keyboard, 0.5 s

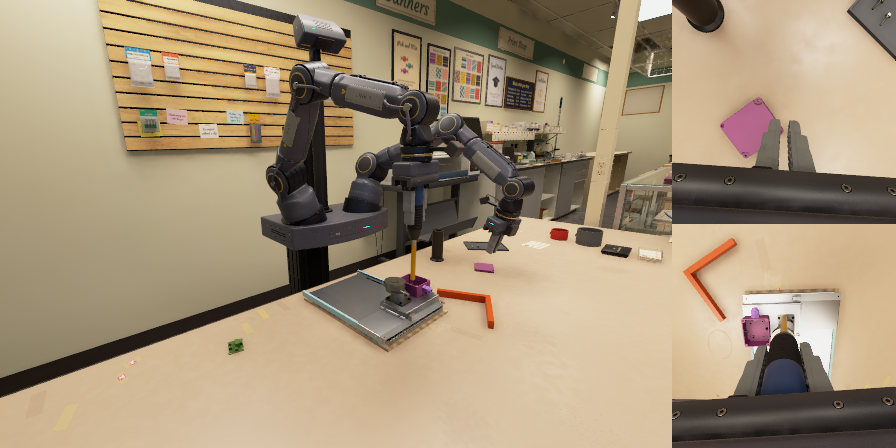R 168 149 645, 0 100 0, -73 0 -69, 32. L 514 344 968, -15 96 25, 90 3 44, 8. Base. Camera 1163, -1 24 97, 100 4 0

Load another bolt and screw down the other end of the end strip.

R> a50 f23 s59 x10 L> d39 f4 w64 k9 e40 l1
